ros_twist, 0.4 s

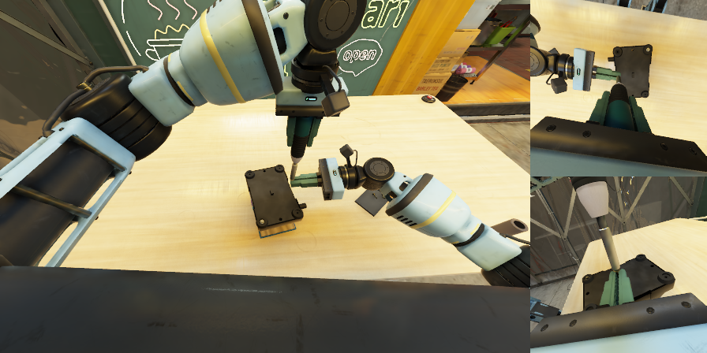R 468 -70 167, 0 98 -21, 100 0 0, 4. L 469 -61 321, 0 -1 -100, 0 100 -1, 31. Base. Camera 173 3 577, 60 2 -80, 4 -100 0

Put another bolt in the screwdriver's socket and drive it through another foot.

right_twist: {linear: {x: 0.000, y: 0.000, z: 0.000}, angular: {x: 0.00, y: 0.00, z: 0.00}}
right_gripper: {position: 0.000}
left_twist: {linear: {x: 0.000, y: 0.000, z: -0.013}, angular: {x: 0.00, y: 0.00, z: 0.00}}
left_gripper: {position: 0.000}
cmd_vel: {linear: {x: 0.000, y: 0.000}, angular: {z: 0.000}}
